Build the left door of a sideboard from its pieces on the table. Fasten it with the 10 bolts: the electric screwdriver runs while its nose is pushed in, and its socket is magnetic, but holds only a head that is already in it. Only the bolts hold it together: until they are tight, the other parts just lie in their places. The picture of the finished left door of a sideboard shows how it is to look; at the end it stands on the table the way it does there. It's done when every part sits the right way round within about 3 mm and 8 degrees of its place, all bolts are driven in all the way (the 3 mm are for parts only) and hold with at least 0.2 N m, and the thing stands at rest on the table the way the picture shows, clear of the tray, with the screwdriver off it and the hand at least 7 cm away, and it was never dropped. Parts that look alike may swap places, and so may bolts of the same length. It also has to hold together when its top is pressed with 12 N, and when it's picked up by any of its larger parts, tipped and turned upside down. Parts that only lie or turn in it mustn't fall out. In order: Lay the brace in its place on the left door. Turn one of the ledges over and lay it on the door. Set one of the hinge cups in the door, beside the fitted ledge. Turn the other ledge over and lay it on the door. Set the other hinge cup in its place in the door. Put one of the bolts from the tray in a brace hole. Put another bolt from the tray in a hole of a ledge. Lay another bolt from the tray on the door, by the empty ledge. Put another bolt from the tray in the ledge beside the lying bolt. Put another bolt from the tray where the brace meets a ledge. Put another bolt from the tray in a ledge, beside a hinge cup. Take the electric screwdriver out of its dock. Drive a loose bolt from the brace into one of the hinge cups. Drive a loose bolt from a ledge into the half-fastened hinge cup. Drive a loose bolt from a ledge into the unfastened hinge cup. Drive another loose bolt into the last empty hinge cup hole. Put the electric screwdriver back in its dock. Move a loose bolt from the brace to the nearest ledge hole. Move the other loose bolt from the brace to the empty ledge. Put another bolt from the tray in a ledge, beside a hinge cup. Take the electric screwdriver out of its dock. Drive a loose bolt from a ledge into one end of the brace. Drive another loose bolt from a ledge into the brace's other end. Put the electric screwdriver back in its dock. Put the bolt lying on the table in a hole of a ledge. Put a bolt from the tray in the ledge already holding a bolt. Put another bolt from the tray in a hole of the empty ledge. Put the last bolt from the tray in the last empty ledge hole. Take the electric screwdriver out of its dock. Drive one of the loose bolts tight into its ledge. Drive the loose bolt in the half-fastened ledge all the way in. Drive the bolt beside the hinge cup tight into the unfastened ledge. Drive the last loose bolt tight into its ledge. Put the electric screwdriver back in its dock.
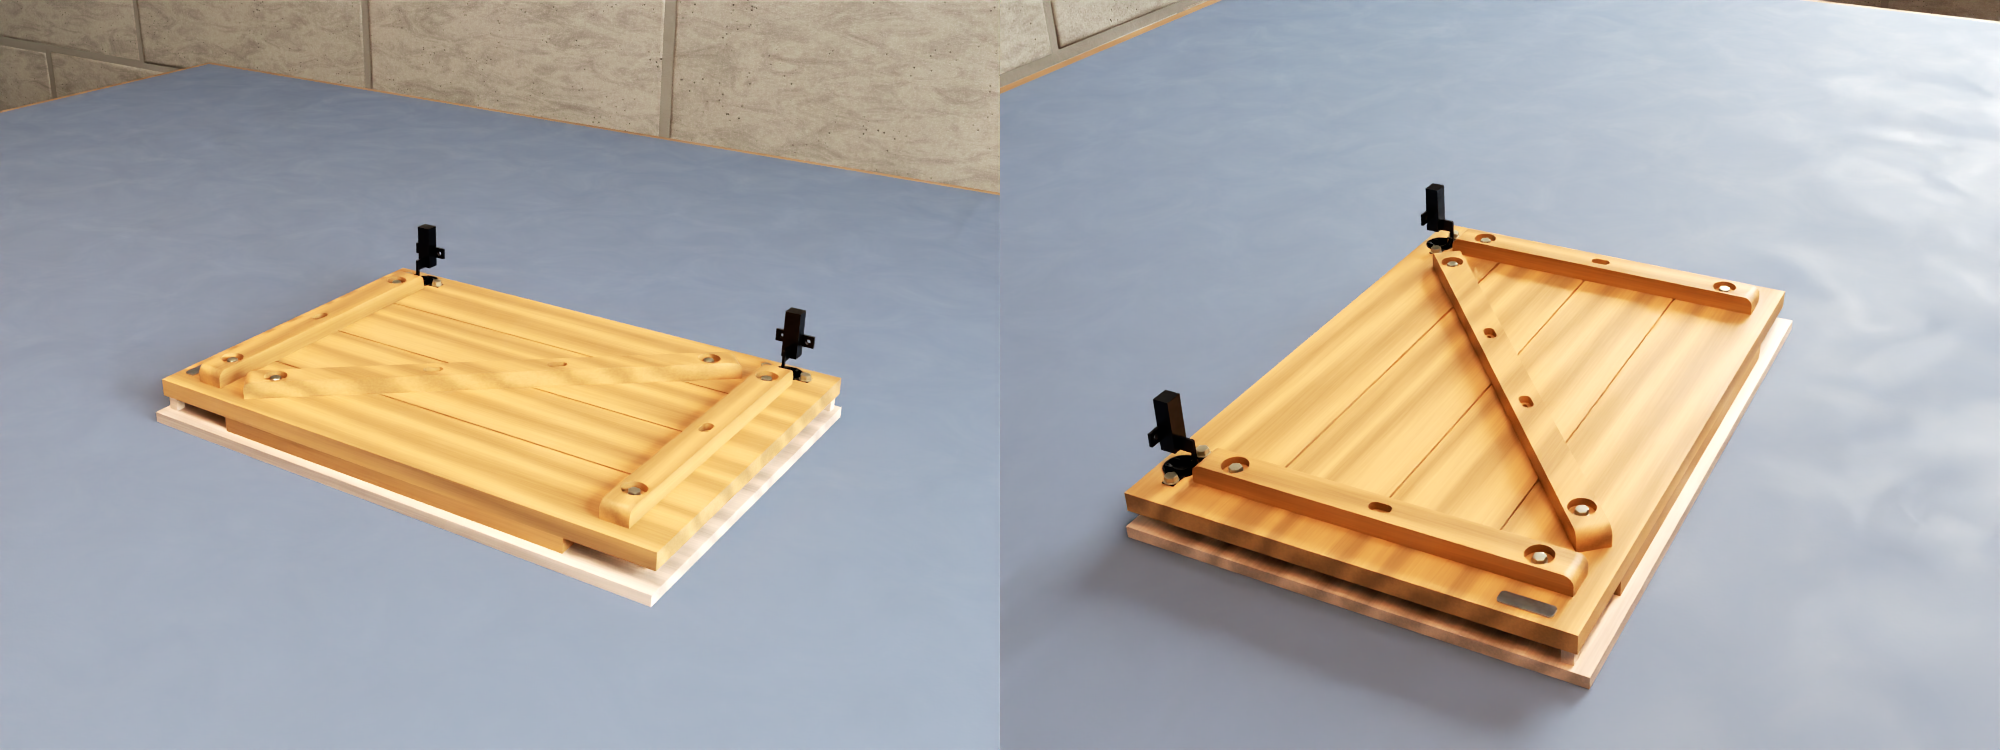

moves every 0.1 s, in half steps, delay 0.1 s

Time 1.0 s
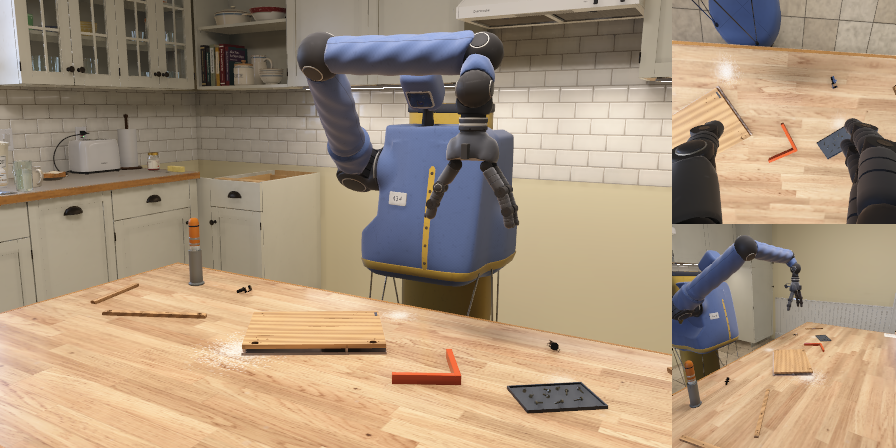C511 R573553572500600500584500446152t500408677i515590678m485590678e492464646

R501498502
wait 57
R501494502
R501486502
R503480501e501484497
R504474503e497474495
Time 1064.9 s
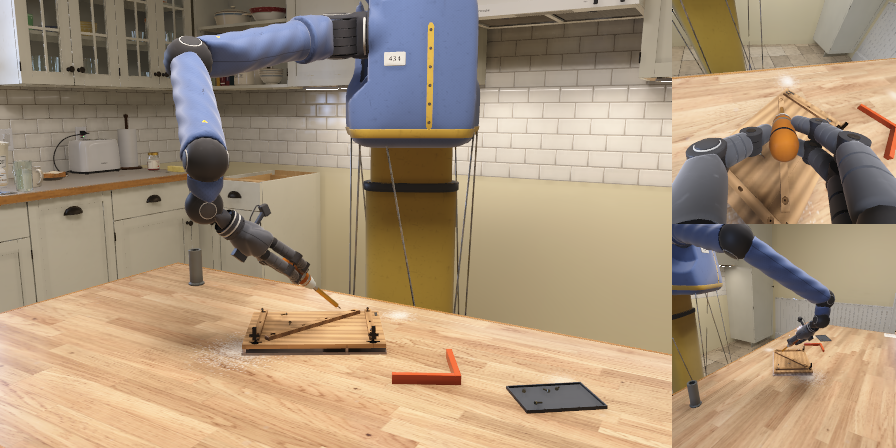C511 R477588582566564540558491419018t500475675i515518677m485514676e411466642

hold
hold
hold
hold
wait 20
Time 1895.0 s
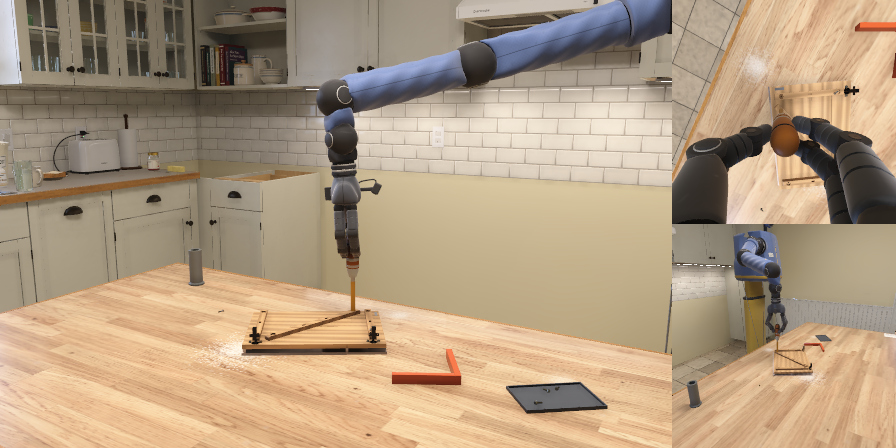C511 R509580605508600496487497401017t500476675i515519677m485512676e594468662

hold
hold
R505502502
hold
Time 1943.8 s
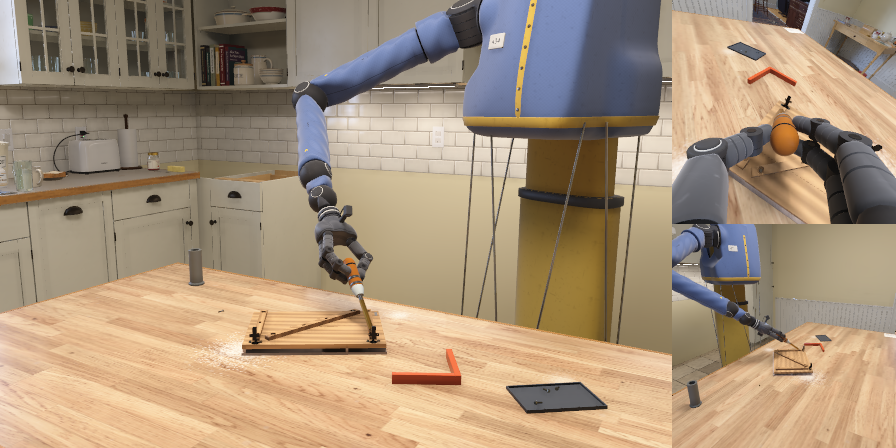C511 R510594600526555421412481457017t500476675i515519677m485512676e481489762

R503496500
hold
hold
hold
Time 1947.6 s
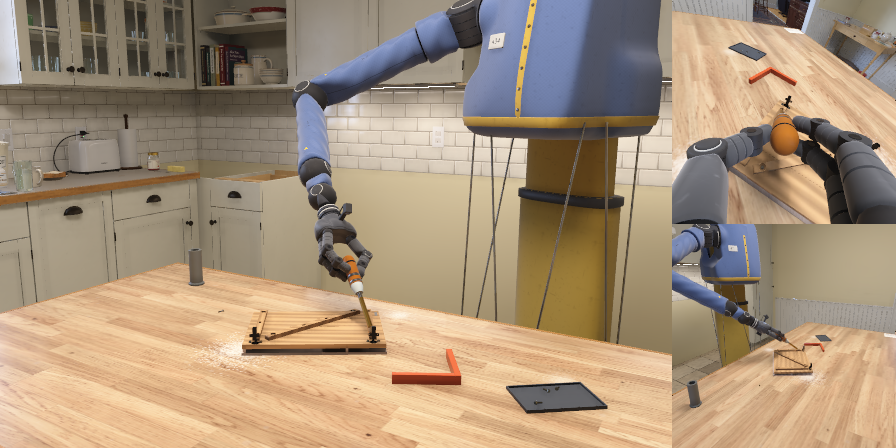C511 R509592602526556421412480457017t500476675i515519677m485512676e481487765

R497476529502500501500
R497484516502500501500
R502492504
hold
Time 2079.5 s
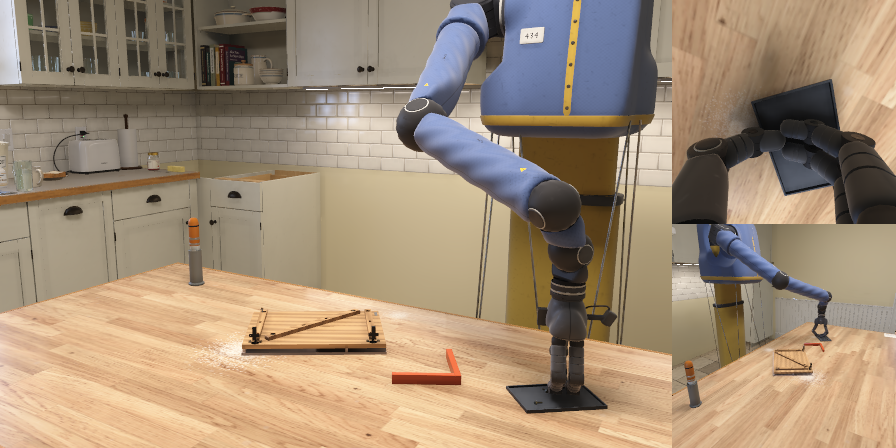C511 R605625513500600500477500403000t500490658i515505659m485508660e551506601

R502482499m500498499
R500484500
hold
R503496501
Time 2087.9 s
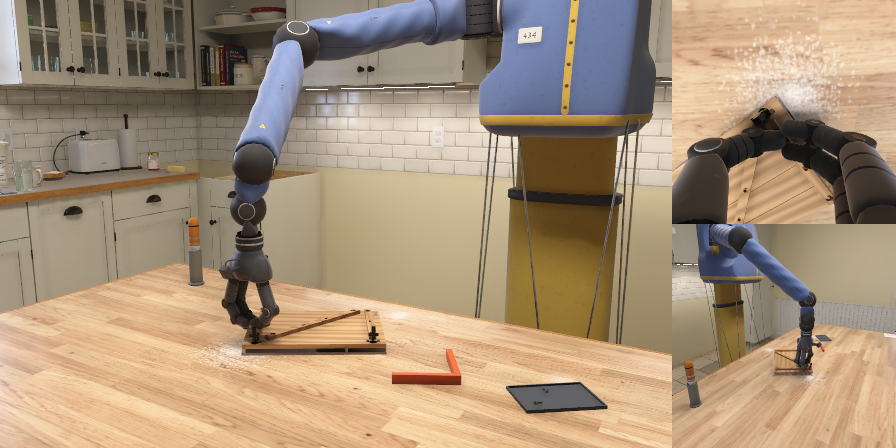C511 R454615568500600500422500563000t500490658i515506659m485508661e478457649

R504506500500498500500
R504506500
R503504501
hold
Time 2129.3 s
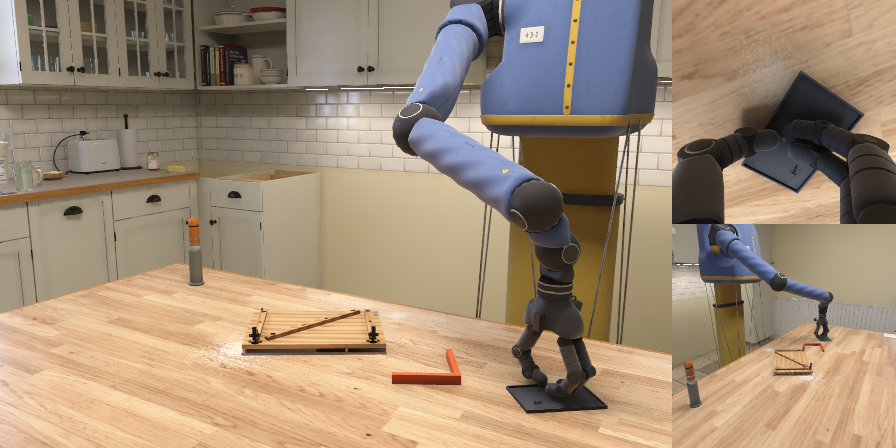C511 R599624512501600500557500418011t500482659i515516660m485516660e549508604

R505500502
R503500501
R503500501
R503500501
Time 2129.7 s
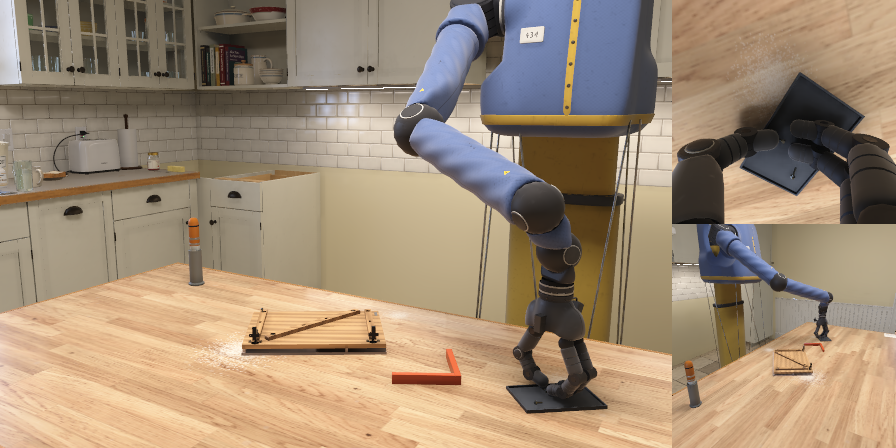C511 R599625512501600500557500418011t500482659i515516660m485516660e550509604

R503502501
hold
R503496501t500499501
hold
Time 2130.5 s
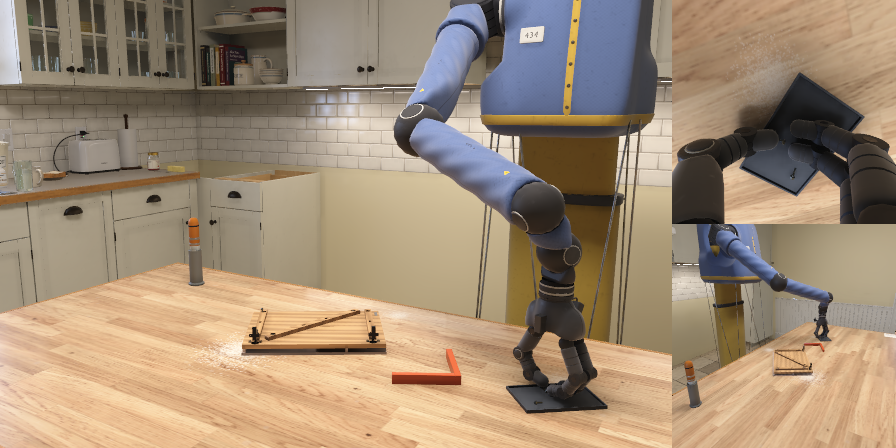C511 R599625512501600500557500418012t500482659i515516660m485516660e550509604

hold
hold
hold
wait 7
Rt500500499
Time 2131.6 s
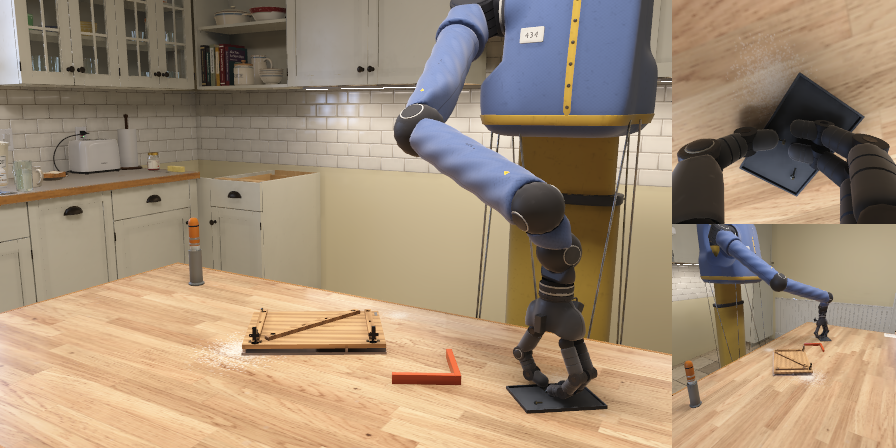C511 R599625512501600500557500418012t500482659i515516660m485516660e550509604

hold
hold
hold
R502498499t500500501
hold
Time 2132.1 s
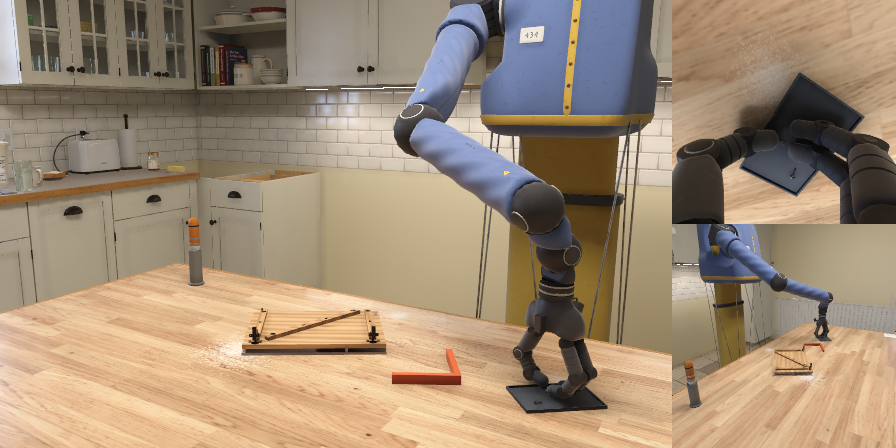C511 R599625512501600500557500418012t500482658i515516660m485516660e550509604

hold
hold
hold
hold
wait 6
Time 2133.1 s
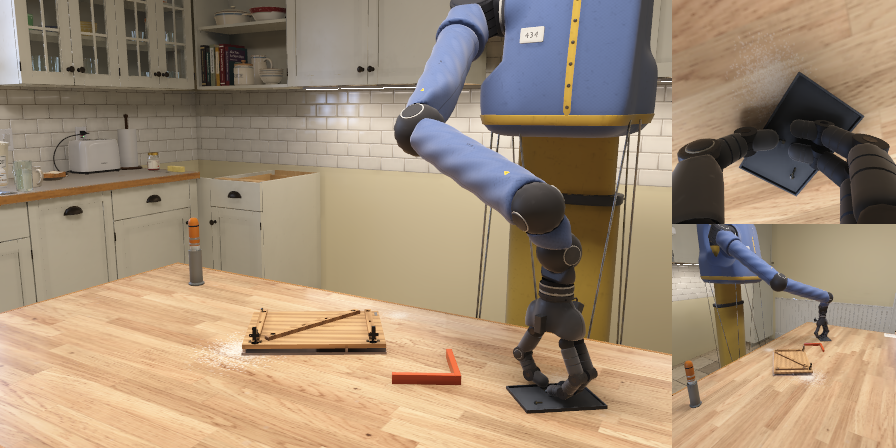C511 R599625512501600500557500418012t500482659i515516660m485516660e550509603

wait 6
R500496500
hold
R502498499
hold
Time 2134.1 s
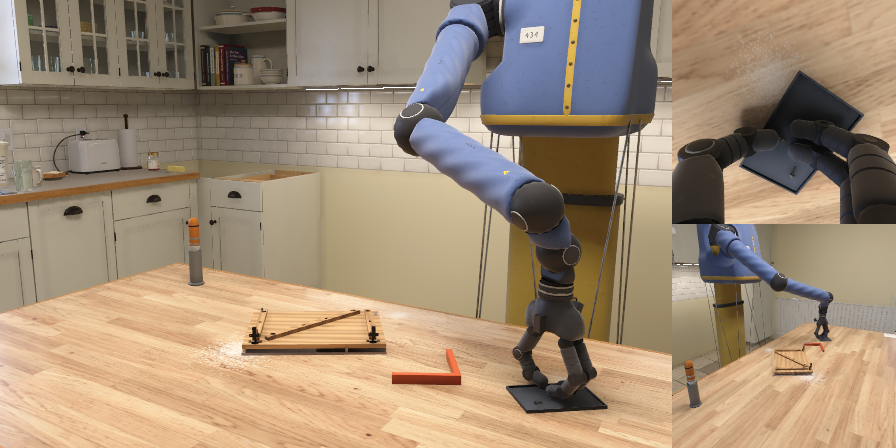C511 R599625511501600500557500418012t500482659i515516660m485516660e550508603

hold
hold
hold
hold
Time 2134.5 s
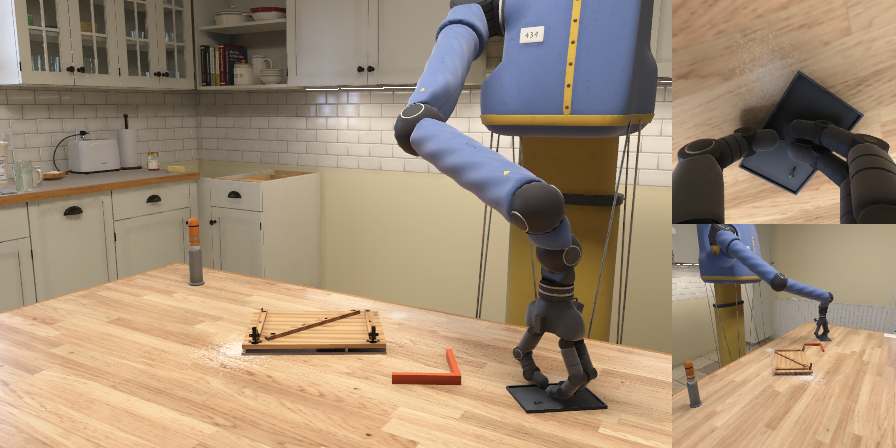C511 R599625511501600500557500418012t500482659i515516660m485516660e550508603

hold
hold
hold
hold
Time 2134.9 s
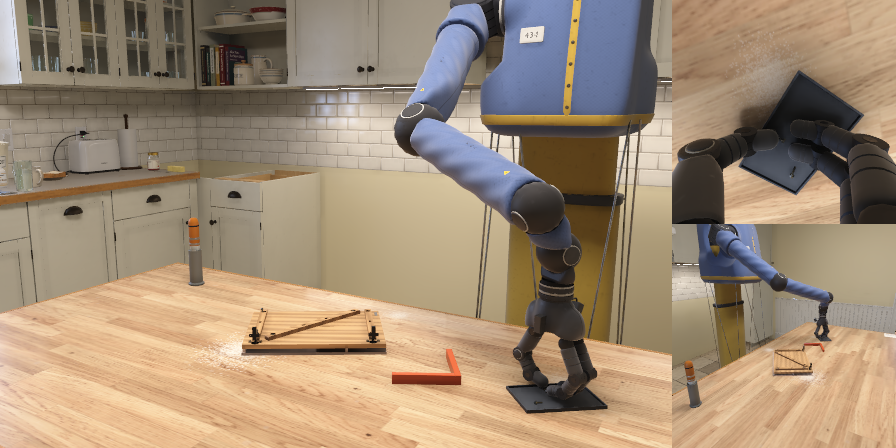C511 R599625511501600500557500418012t500482659i515516660m485516660e550508603

hold
hold
hold
hold
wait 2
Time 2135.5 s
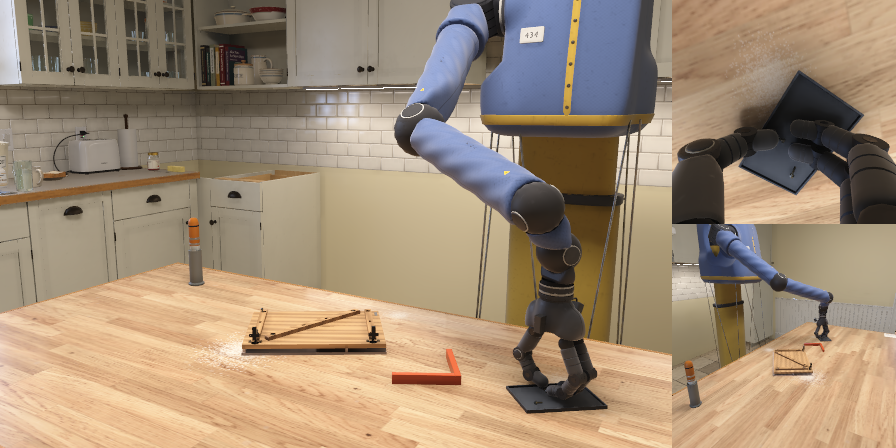C511 R599625511501600500557500418012t500482659i515516660m485516660e550508603

hold
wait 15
R502496504
hold
hold
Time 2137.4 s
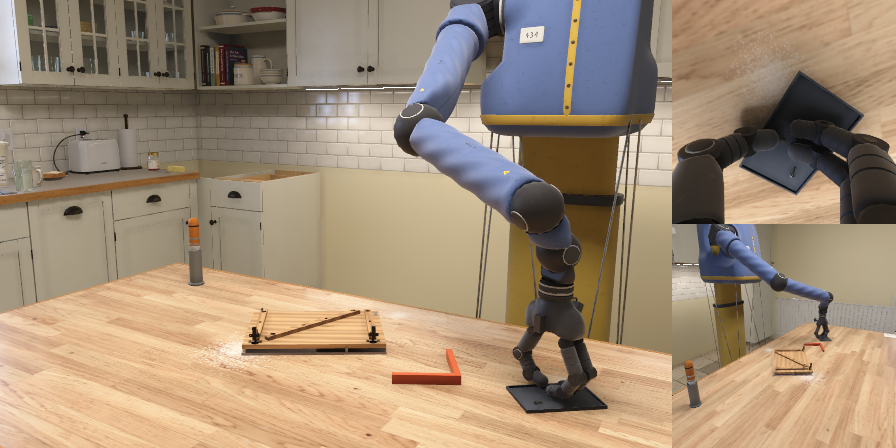C511 R599625512501600500557500418012t500482659i515516660m485516660e550508603

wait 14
Rt500504500i500496500m500496500
Rt500505500i500495500m500495500
Rt500505500i500495500m500495500
Rt500504500i500495500m500495500
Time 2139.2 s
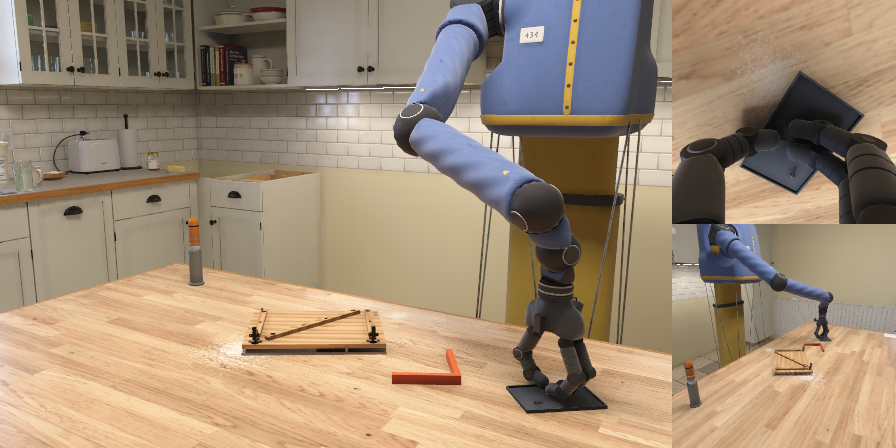C511 R599625512501600500557500418006t500485659i515514660m485514660e550508604

Rt500504500i500495500m500495500
Rt500504500m500496500
Rt500500499i500500499m500499499
Rt500500498i500499498m500499498
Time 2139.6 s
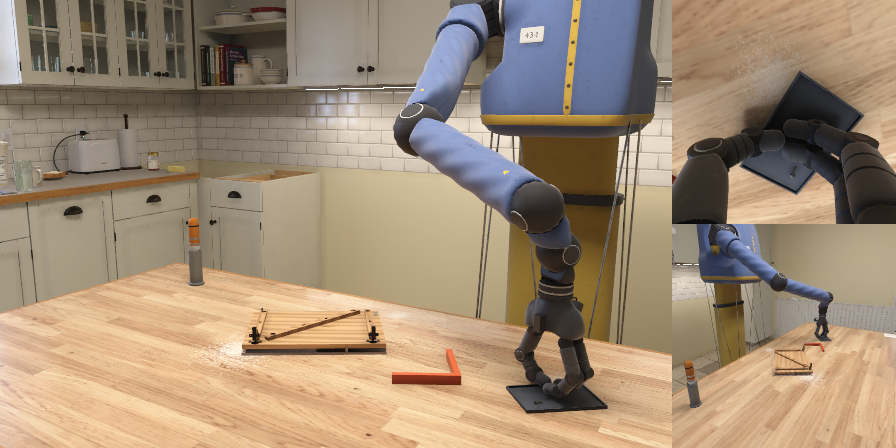C511 R599625512501600500557500418000t500490659i515508660m485509661e550508603

Rt500501498m500498498
Rt500503499i500497499m500497499
hold
hold
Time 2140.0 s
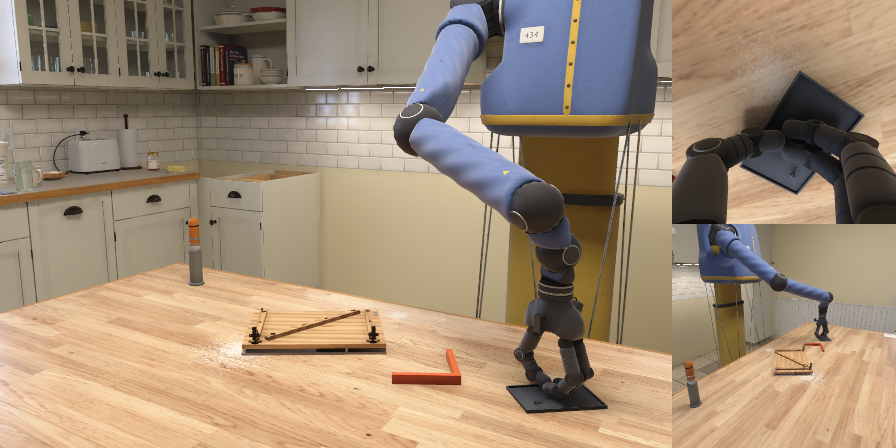C511 R599625512501600500557500418000t500490658i515507659m485508660e550508603

hold
hold
R503492501t500502499
R501486502t500501499
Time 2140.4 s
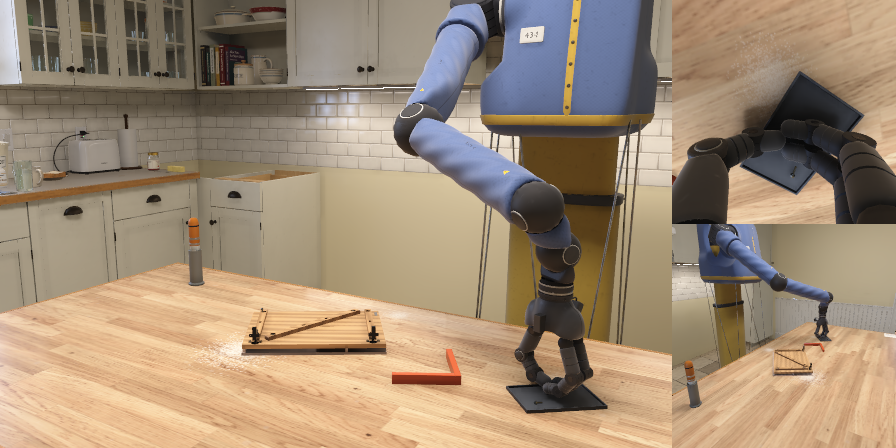C511 R599625512501600500557500418000t500490658i515506659m485508660e550508603

R501482502i500500501m500497499
R503482501
R504488500i500501501m500498499
hold
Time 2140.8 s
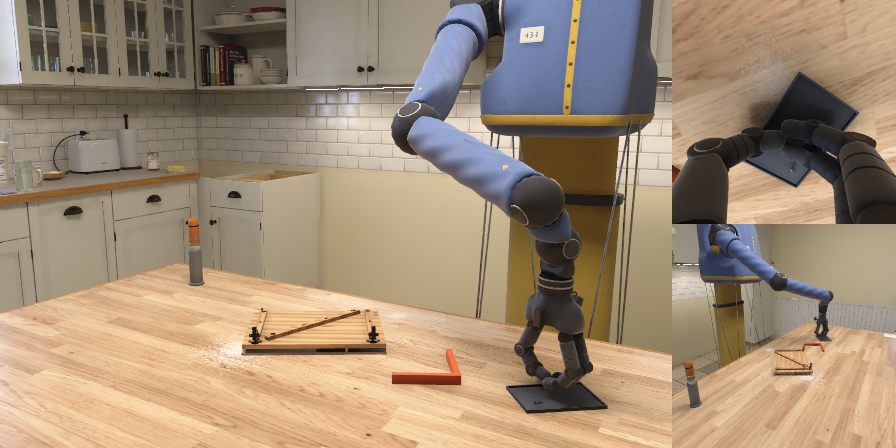C511 R599622512501600500557500418000t500490658i515506659m485508660e549508604

R503498501t500501500
hold
hold
hold
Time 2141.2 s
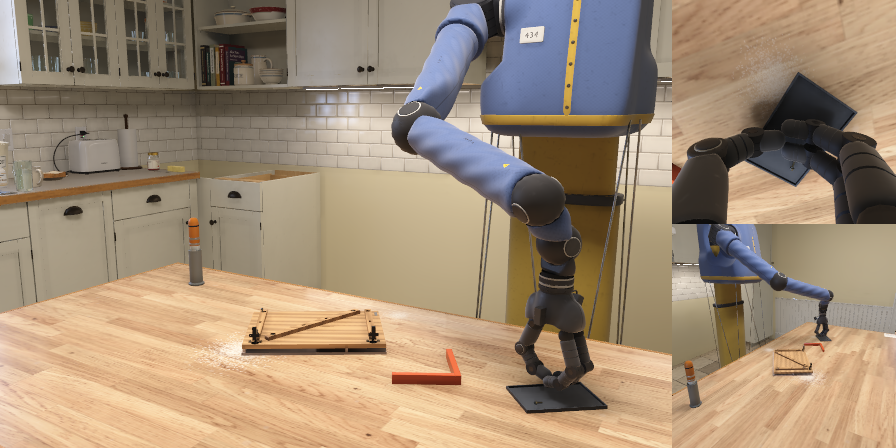C511 R599621512501600500557500418000t500490658i515506660m485508660e549507603

hold
hold
hold
hold
R501494502
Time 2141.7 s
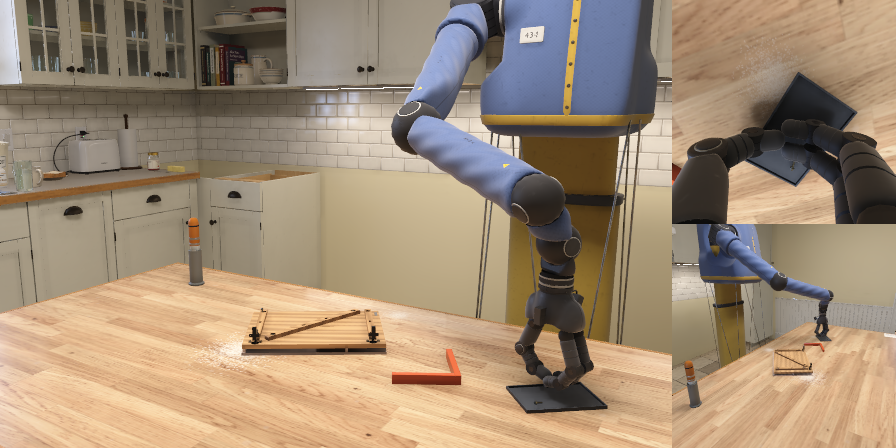C511 R599621512501600500557500418000t500490659i515506660m485508660e549507603

R496486506
R490478511500498500500
R479480517500488500500e466478503
R470486521500474500500e455464499
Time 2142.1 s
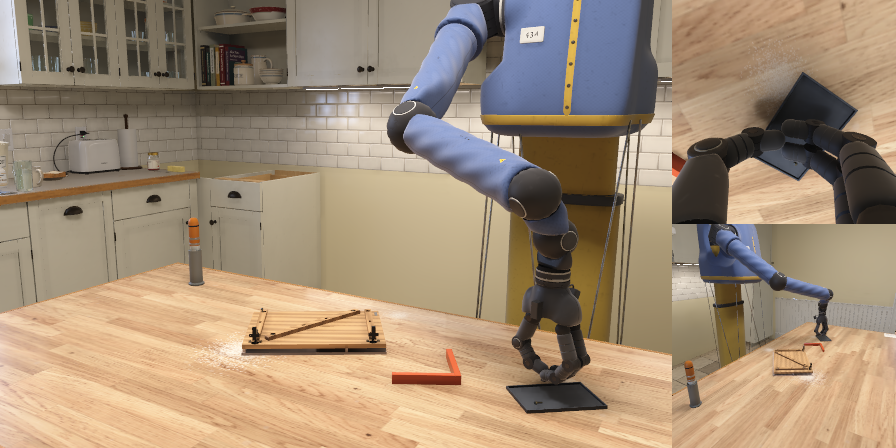C511 R597619513501600500559499419000t500490659i515506660m485508660e546507604

R465490524500456500500
R464492526500442500500
R459492531500436500500
R451492537500434500500
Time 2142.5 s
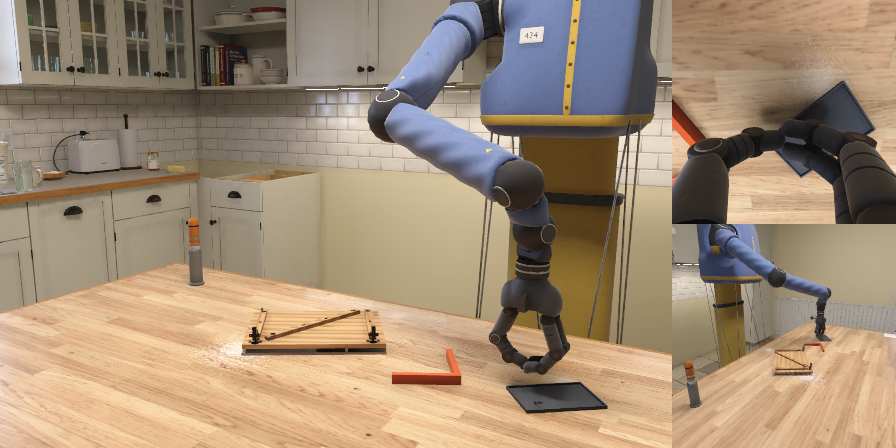C511 R590617518501600499580499440000t500490659i515506660m485508660e535501606

R449488538500434500500
R452488539502434499500e451464517
R450492540503434501500
R448492539501434502500
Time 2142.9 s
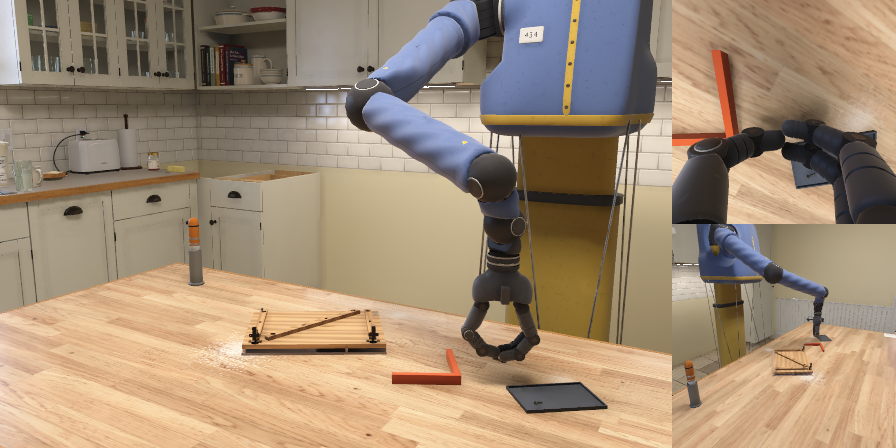C511 R579615526501600499599499487000t500490659i515506660m485508660e523494612

R446494540500434500500
R445492538500434500500
R448492539502436499500
R449490538502436499500
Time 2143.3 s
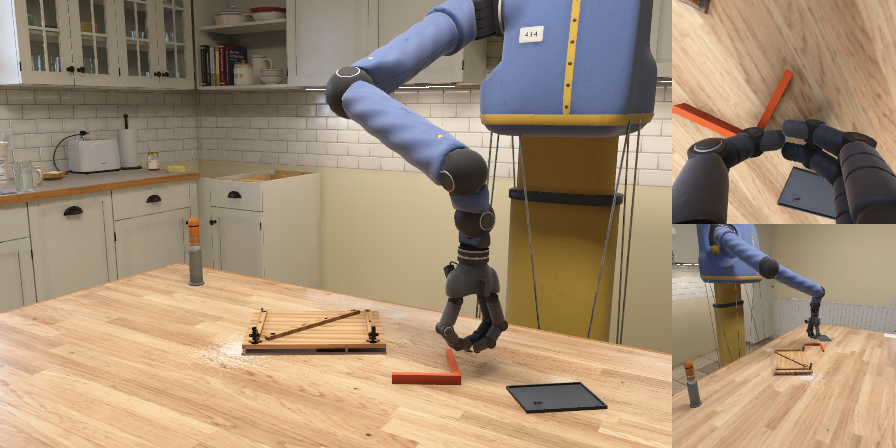C511 R567614534500600499593500537000t500490659i515506660m485508660e511487618

R448492539500434500500
R447492541500434500500
R448492540500434500500
R452494539500434500500e466476530
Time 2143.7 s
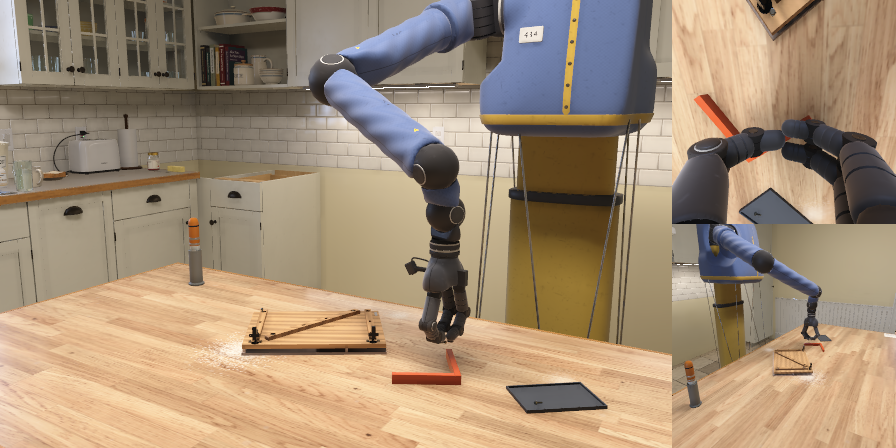C511 R555613543501600500563500578000t500490659i515506660m485508660e501479625

R452492539500434500500
R450490540502434499500
R448488539500436500500
R448490539500434500500
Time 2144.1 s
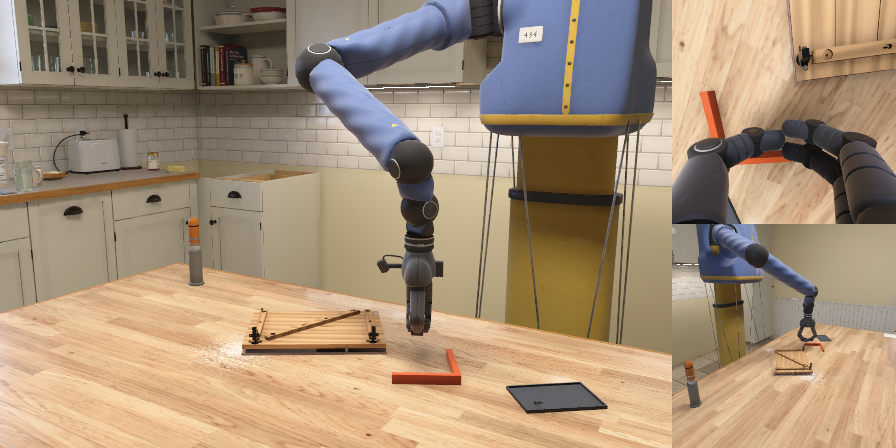C511 R542612552501600500511500599000t500490659i515506660m485508660e493472632

R447492537500434500500
R449492536500436500500
R452492534500436500500
R457494530501436502500e482464513
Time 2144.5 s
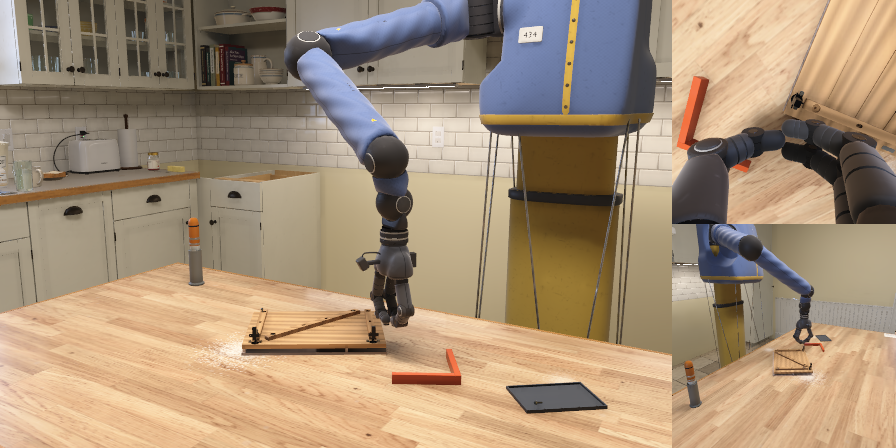C511 R532611559501600500467500595000t500490659i515506660m485508660e486464638

R467496525500440500500
R474498524502448499500
R476498520500466500500
R480502519500480500500
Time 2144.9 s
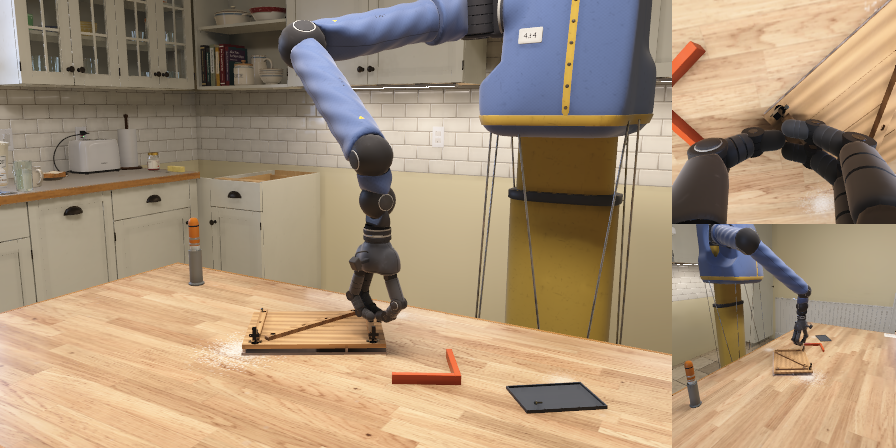C511 R523610566501600501427500568000t500490659i515506660m485508660e482457641

R483508515
R486512511
R493518508
R499520503
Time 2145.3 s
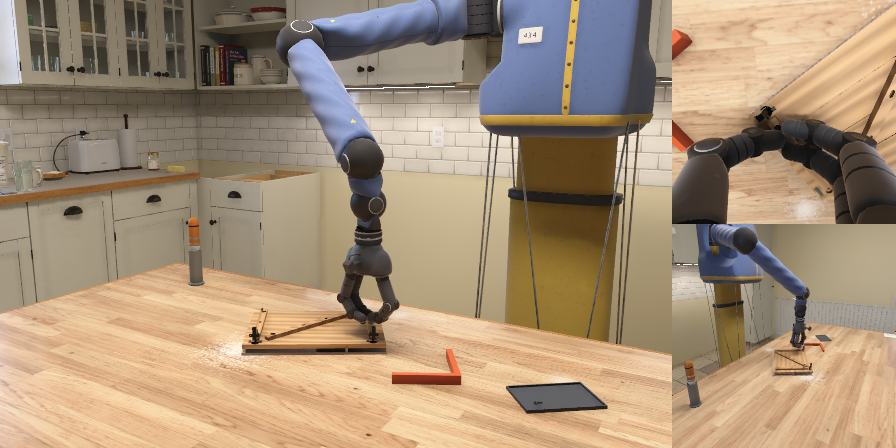C511 R519612569501600501423500564000t500490659i515506660m485508660e481457644

R504512500499500503500
hold
hold
hold
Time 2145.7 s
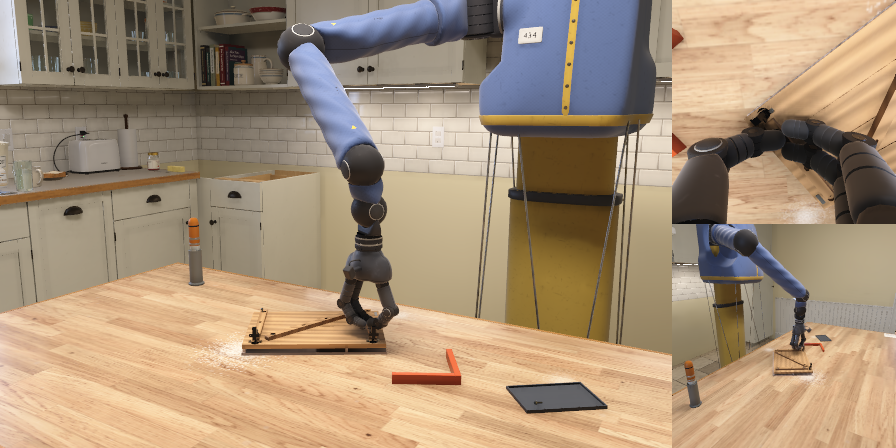C511 R519616569500600500423500564000t500490659i515506660m485508660e481459644

hold
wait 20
R501500502
R501506502500498500500
R503508501
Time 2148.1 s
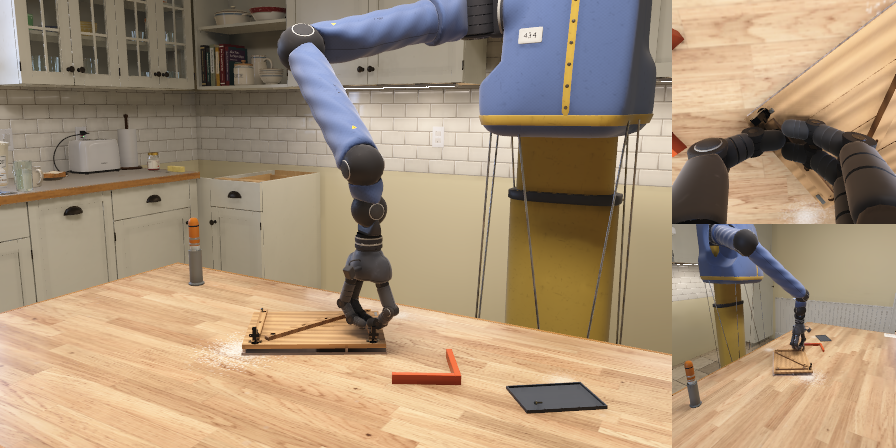C511 R519616569500600500423500564000t500490659i515506660m485508660e481459644

hold
hold
hold
hold
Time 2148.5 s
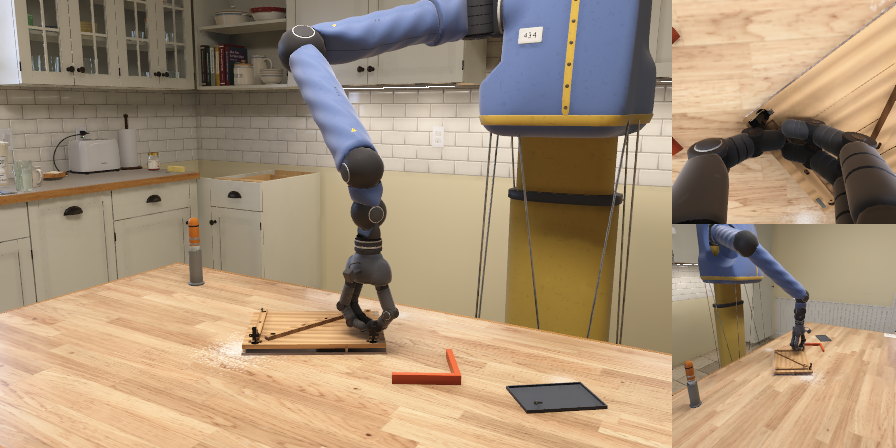C511 R518617569500600500423500564000t500490659i515506660m485508660e482460643

hold
hold
hold
hold
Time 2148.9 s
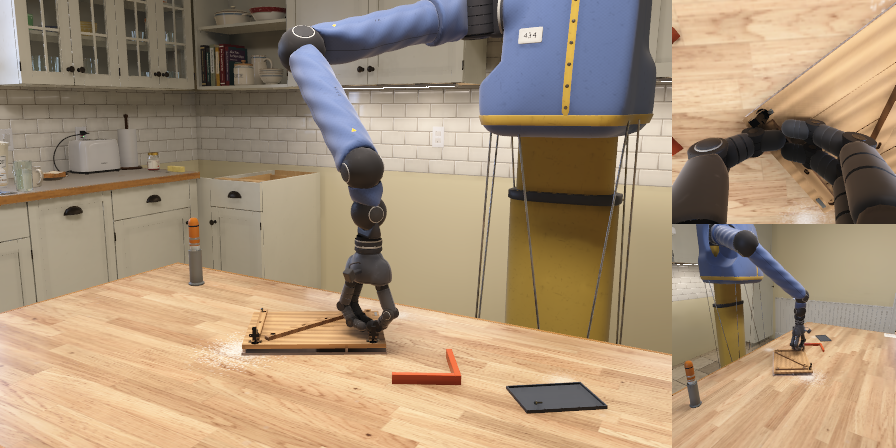C511 R518617569500600500423500563000t500490659i515507660m485508660e482460643

hold
hold
hold
hold
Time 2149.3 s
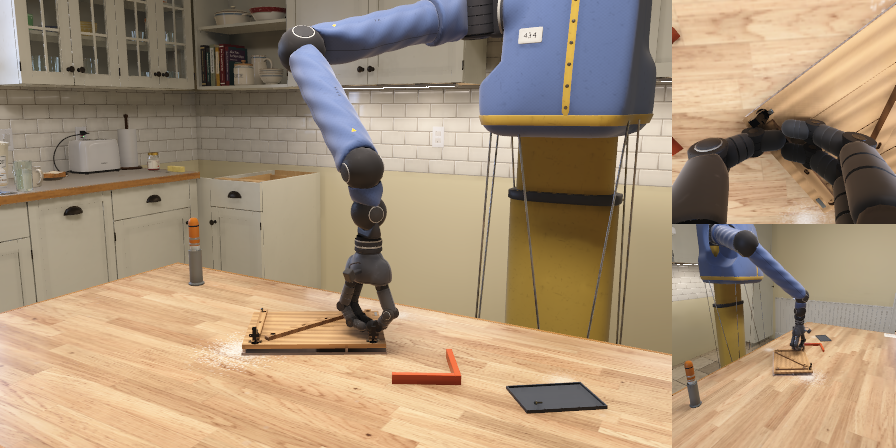C511 R519617569500600500423500563000t500490659i515507660m485507660e482460643

hold
hold
hold
R502496499
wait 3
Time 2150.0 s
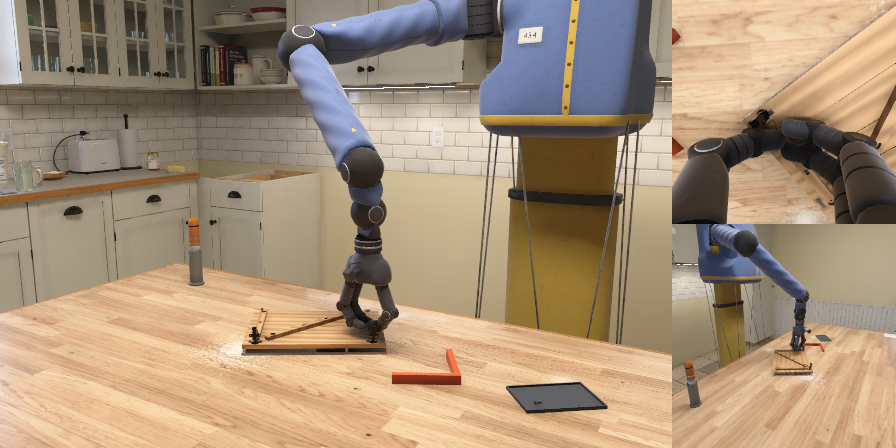C511 R518617569500600500423500563000t500490659i515507660m485507660e482460643

hold
hold
hold
hold
R503496501
hold
hold
hold
R505496502
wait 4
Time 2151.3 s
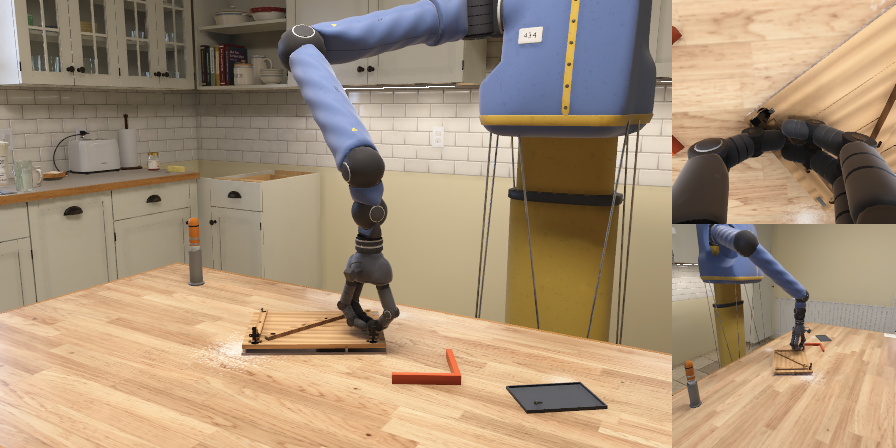C511 R519617569500600500423500563000t500490659i515507660m485507660e482460643

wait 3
Rm500499500
Rt500500499m500499500
Rt500498500i500502500m500502500
Rt500497500i500503500m500503500
Rt500495500i500506500m500505500
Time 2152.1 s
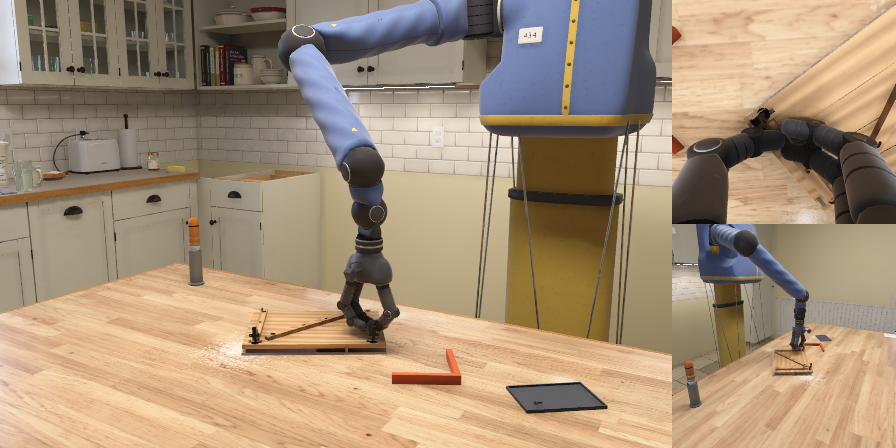C511 R519617569500600500423500563000t500489658i515507660m485508660e482460643

Rt500494500i500508500m500508500
Rt500495500i500507500
hold
hold
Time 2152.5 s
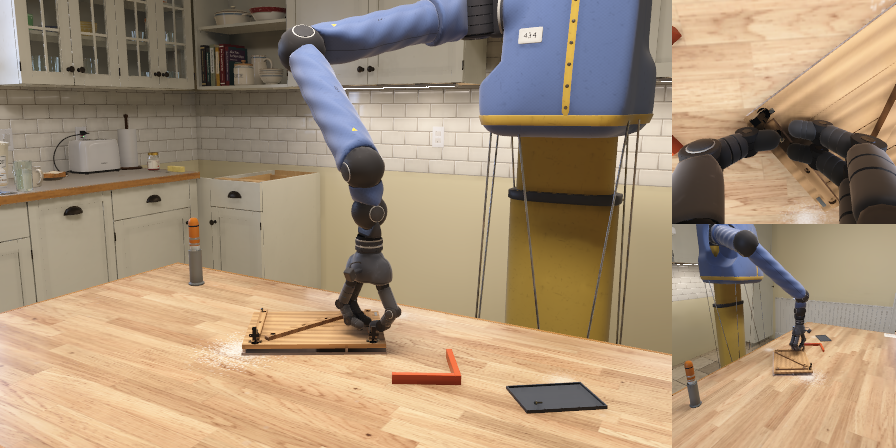C511 R519617569500600500423500563010t500483659i515515660m485515660e482460643

hold
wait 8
R503486501
R505472502
R512464512
